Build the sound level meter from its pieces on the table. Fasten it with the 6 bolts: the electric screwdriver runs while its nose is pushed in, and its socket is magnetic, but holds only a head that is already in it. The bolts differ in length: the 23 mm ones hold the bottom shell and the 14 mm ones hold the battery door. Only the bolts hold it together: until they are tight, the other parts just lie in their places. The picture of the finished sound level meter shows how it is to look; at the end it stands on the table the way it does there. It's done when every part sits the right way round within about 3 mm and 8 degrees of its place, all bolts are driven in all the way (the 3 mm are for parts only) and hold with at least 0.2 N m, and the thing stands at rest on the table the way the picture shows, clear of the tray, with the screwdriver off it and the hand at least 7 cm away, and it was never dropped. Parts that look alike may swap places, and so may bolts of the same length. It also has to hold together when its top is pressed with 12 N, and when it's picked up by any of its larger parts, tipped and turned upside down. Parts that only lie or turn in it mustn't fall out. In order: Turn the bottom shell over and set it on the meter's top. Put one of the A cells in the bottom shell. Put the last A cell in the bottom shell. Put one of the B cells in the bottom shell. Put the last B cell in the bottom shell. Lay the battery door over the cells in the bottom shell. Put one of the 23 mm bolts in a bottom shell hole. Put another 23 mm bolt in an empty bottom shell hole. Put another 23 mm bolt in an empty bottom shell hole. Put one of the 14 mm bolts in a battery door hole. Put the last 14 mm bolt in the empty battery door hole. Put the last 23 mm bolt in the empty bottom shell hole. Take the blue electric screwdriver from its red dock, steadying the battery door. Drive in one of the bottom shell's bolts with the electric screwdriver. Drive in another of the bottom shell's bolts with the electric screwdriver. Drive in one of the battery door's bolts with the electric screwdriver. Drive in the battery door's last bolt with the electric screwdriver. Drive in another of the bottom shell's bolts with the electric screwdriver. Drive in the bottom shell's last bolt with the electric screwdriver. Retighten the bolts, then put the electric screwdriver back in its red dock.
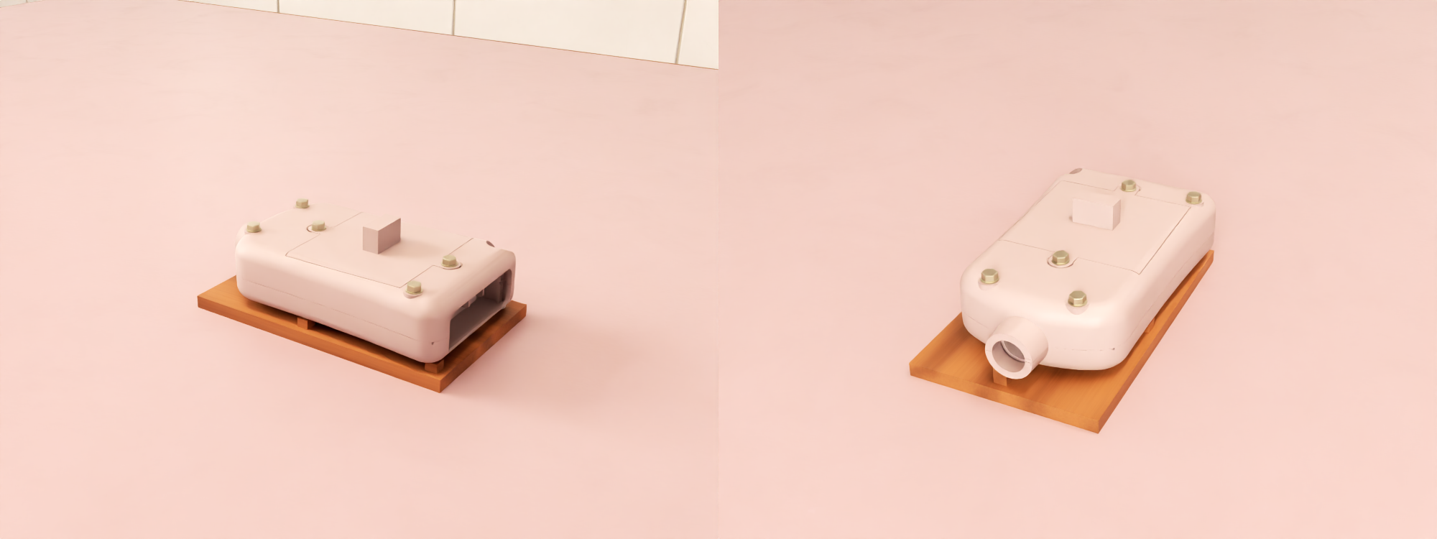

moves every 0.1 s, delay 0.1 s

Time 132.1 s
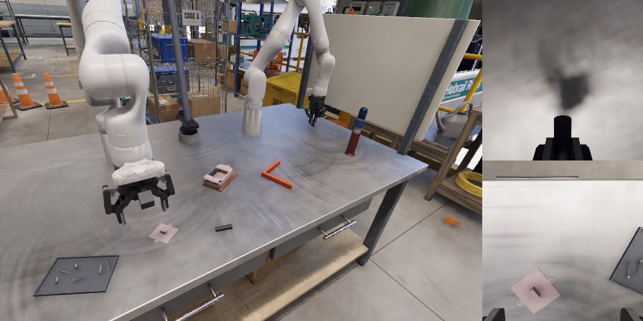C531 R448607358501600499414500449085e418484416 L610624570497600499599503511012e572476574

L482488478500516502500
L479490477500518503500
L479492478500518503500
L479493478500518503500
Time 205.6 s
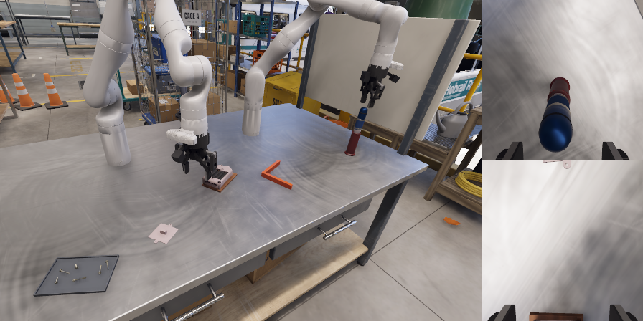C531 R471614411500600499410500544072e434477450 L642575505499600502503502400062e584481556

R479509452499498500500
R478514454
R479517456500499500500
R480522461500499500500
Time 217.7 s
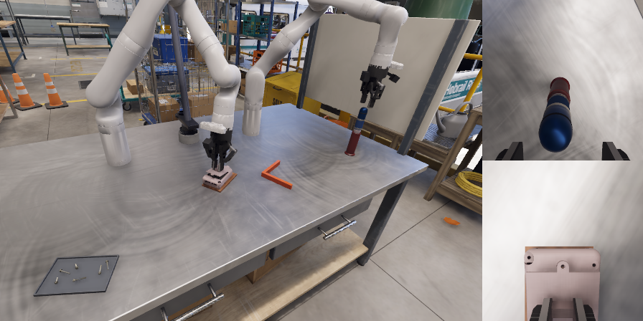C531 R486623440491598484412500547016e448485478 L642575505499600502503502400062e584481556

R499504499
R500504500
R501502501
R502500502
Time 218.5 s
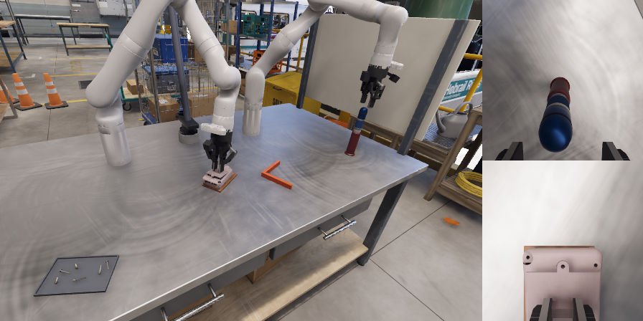C531 R487624440491598483412500547016e449486479 L642575505499600502503502400062e584481556

R501501501504500498500
R500502501505500498500
R500502501505500497500
R500502500506500497500
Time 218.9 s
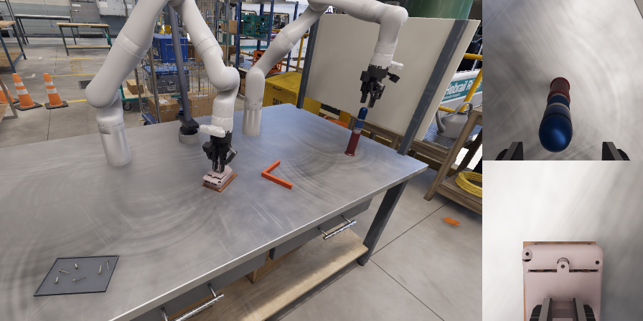C531 R487625441494599489412500547016e448485475 L642575505499600502503502400062e584481556

R500502500506500497500
R500502500505500497500
R500501500504500498500
R500501500503500499500
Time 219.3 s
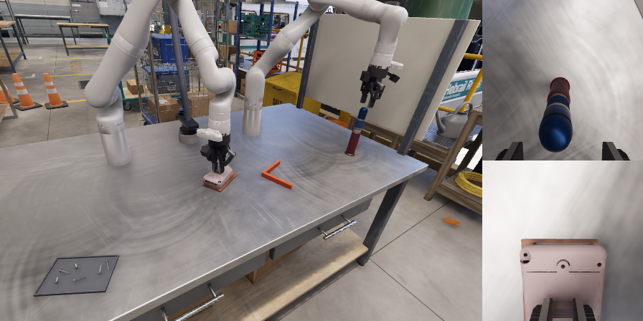C531 R487625441499600498412500547016e446484466 L642575505499600502503502400062e584481556

R500501500
hold
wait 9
R500500499
R500500499500501500500
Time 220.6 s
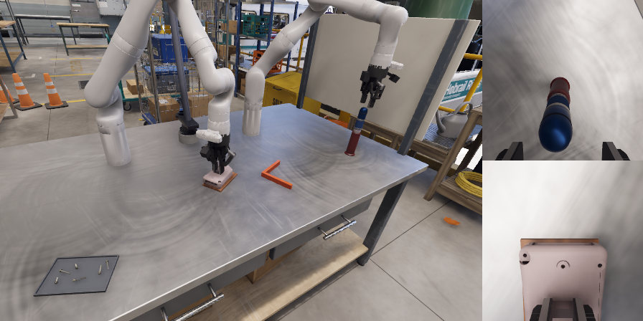C531 R487626441499600499412500547016e446483465 L642575505499600502503502400062e584481556

R500500499500502500500
R499500499500505500500
R499500500500507500500
R500500500500510500500
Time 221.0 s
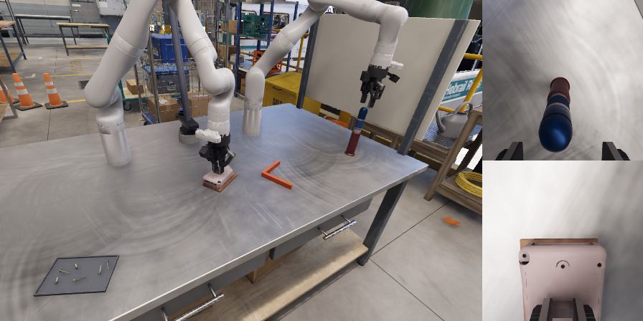C531 R487626440499600499415500552016e446483466 L642575505499600502503502400062e584481556

R500500501500512500500
R500500500500514500500
R500500500500515500500
R500500500500517500500
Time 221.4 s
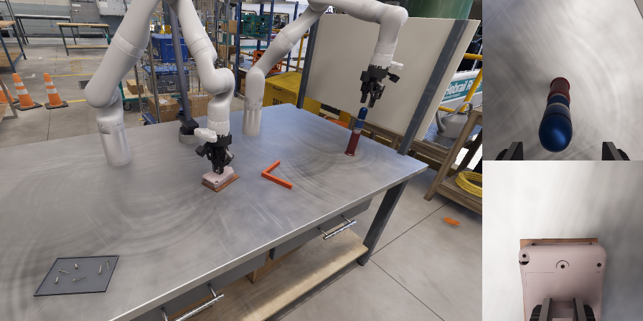C531 R487625440499600499427500568016e447484468 L642575505499600502503502400062e584481556

R501500499500518500500
R501501499500518500500
R500501500500518500500
R499500500500517500500
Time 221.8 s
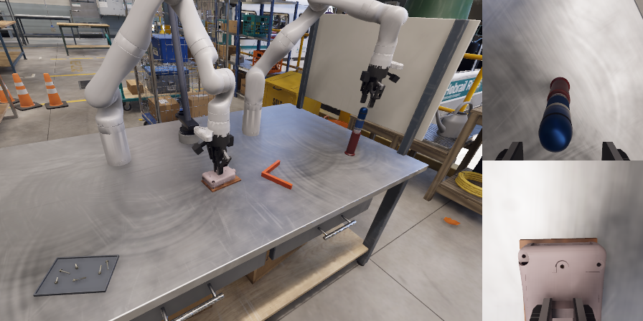C531 R488626440499600499445500583016e448485470 L642575505499600502503502400062e584481556

R500500500500517500500
R500500500500515500500
R499501500501514500500
R499500500501512500500
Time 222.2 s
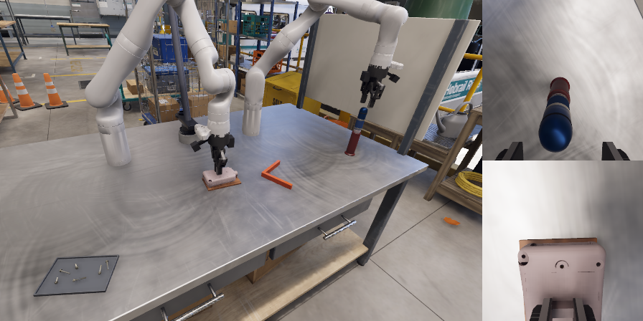C531 R488625440499600500468500595016e449486473 L642575505499600502503502400062e584481556

R499501500500510500500
R500500500500506500500
R501500499500504500500
hold
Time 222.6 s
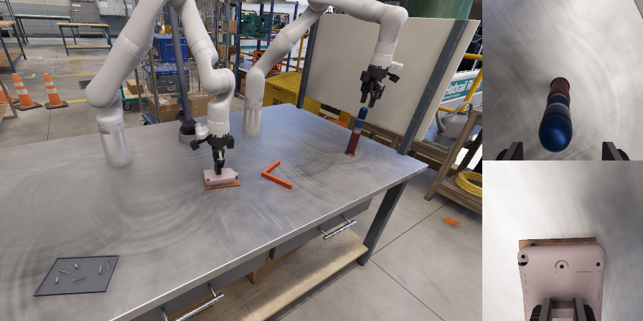C531 R488626440499600500478499598016e449486474 L642575505499600502503502400062e584481556

R500500500500501500500
R500500500
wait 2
R500500500500500500515
hold
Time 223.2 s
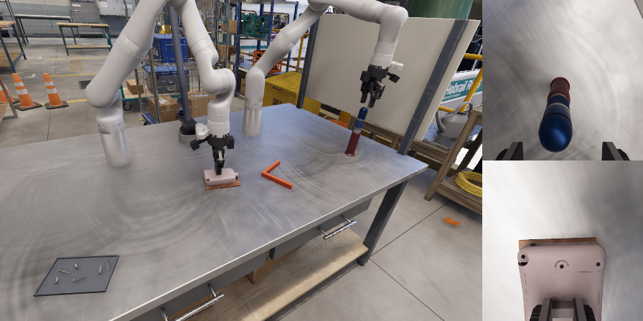C531 R488626439499600500479499598017e449486474 L642575505499600502503502400062e584481556

hold
hold
hold
R500497500
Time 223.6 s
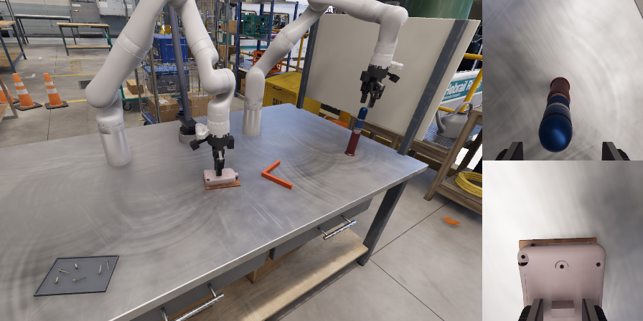C531 R488626439499600500479499598032e449486474 L642575505499600502503502400062e584481556

R499493500
R500489500
R500489500
R501490500
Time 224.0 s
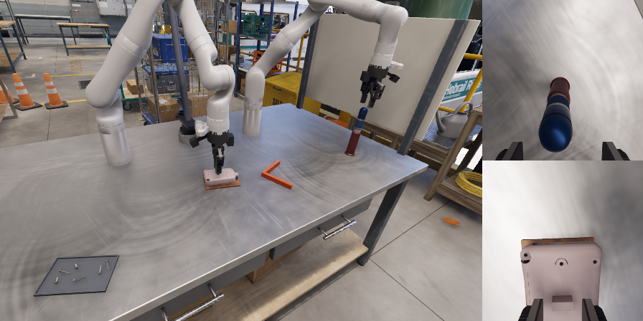C531 R488622439499600500479499598032e447485475 L642575505499600502503502400062e584481556

R501492500
hold
R500499500
hold
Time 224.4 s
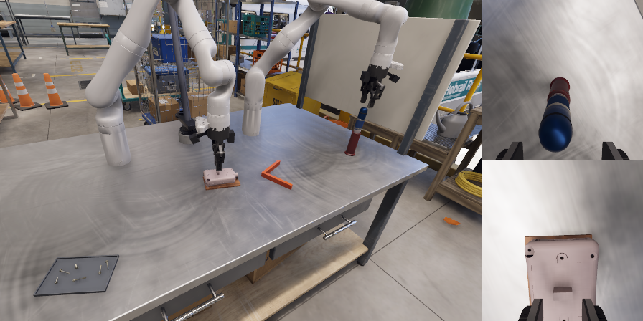C531 R488620439499600500479499598032e446483475 L642575505499600502503502400062e584481556

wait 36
R500500500500500500540
R498497498500499500540
R496493495500498500540
R491491487500495500540
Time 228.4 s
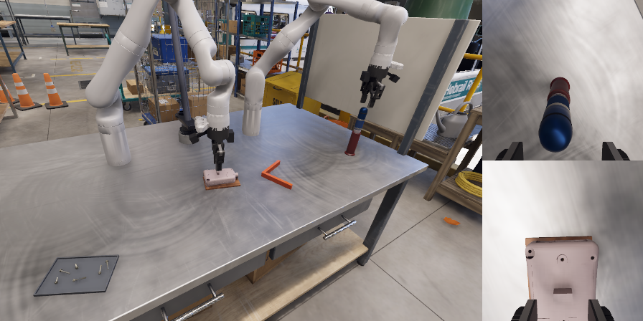C531 R488619439499600500478499598053e445483475 L642575505499600502503502400062e584481556

R484491479500492500522
R478491469500488500500
R474492463500485500500
R472493459500485500500
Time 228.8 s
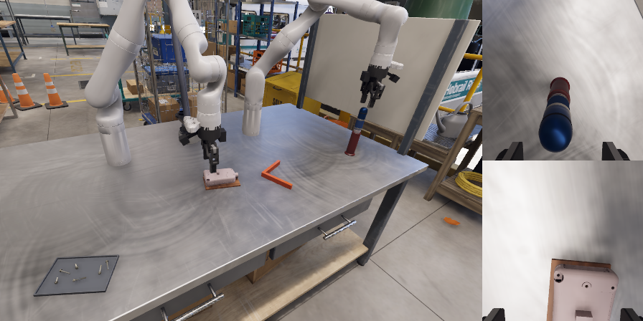C531 R480615429499600500464500593085e441480469 L642575505499600502503502400062e584481556

R473494460500484500500
R472495459500484500500e485494468
R470497459500484500500e479493461
R470497457500484500500e473494456
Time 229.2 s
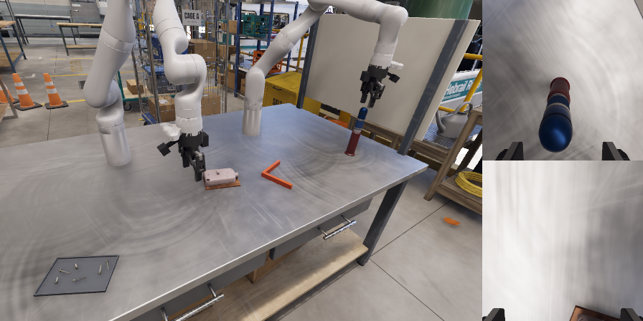C531 R467613412499600500443500582085e434477456 L642575505499600502503502400062e584481556

R471497456500483500500e471496456
R471496455499483500500e469498458
R470496457500484500500e468499460
R471497459500484500500e469502463
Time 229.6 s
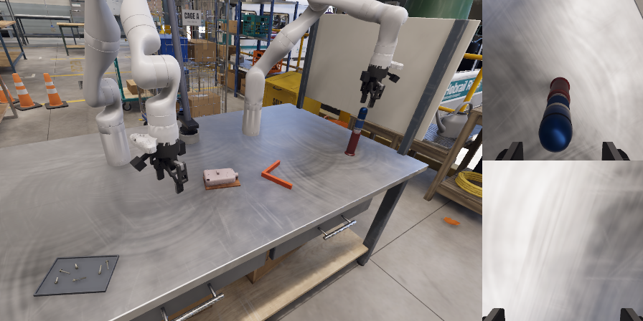C531 R454611394499600499424500564085e422475438 L642575505499600502503502400062e584481556

R471501460500484500500
R471504460500484500500
R470503459500484500500
R470503459500484500500
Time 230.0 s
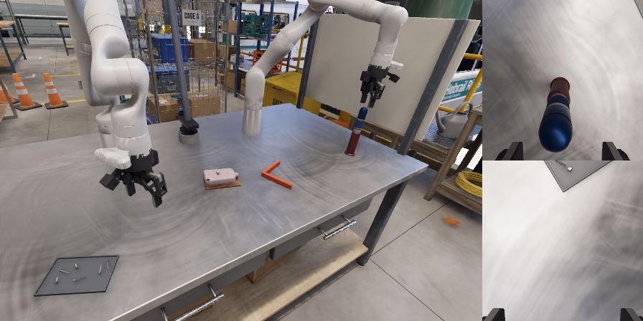C531 R440612376499600499410500544085e411476424 L642575505499600502503502400062e584481556

R469503458500484500500
R467504456500484500500
R468504456500484499500
R471506458500484500500
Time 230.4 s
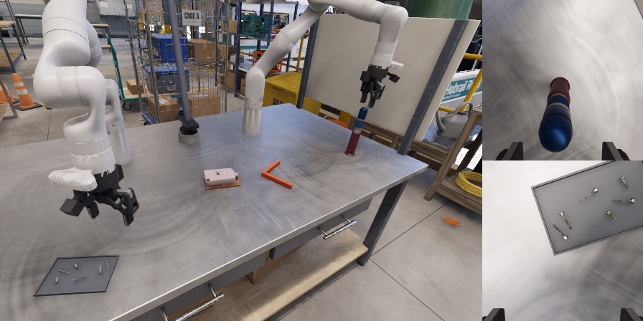C531 R426613358499600499402500520085e403481413 L642575505499600502503502400062e584481556

R474507460500485500500
R479508466499487500500
R481508473499490500500e484514481
R488510482500493500500
